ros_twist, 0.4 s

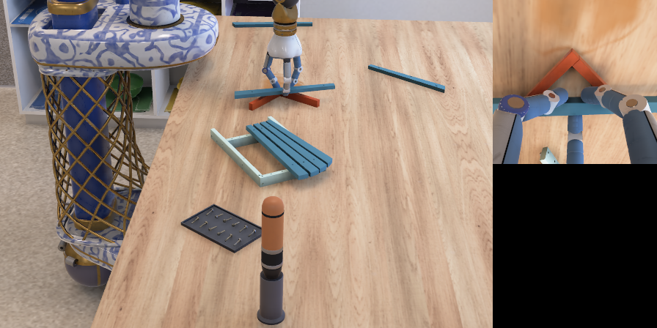R 426 -181 43, 0 -1 -100, 95 -32 1, 22, tips 0 -17 146, 16 8 146, -19 12 147. Base. Camera 483 -2168 903, -7 87 -48, 100 8 0

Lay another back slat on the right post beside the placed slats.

twist: {linear: {x: -0.016, y: -0.112, z: 0.099}, angular: {x: 0.00, y: -0.01, z: 0.31}}
gripper: {position: 0.007}
thumb: {thumb_x: 0.000, thumb_y: 0.000, thumb_z: 0.000}
index: {index_x: 0.000, index_y: 0.003, index_z: 0.000}
middle: {middle_x: 0.000, middle_y: 0.000, middle_z: 0.000}
cmd_vel: {linear: {x: 0.000, y: 0.000}, angular: {z: 0.000}}
